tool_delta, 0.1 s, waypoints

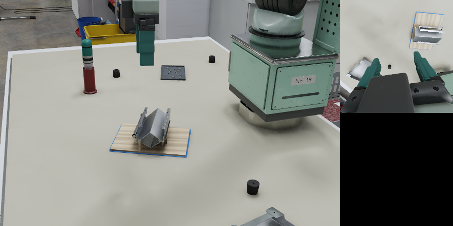R -48 279 837, 0 100 -2, -15 2 99, 78. Camera 591, 1 45 89, 100 -2 0

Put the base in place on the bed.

R479462523502501513492
